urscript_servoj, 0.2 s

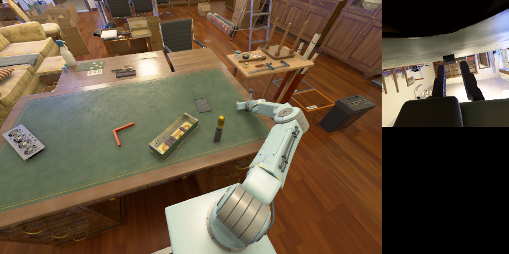R joints 60 84 43 60 28 11 84, 704 -442 786, 82 -3 -58, 4 100 1, 25. Torso joints 538. Base. Camera 14 161 1522, 62 -20 -76, -30 -95 0
servoj([1.0544, 1.4630, 0.7553, 1.0489, 0.4860, 0.1889, 1.4697])
rq_move(168)
set_torso([0.538])
set_base([0.000, 0.000, 0.0000])

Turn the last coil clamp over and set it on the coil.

servoj([1.0351, 1.4823, 0.7467, 1.0110, 0.4842, 0.2033, 1.4693])
set_base([0.000, 0.000, 0.0001])
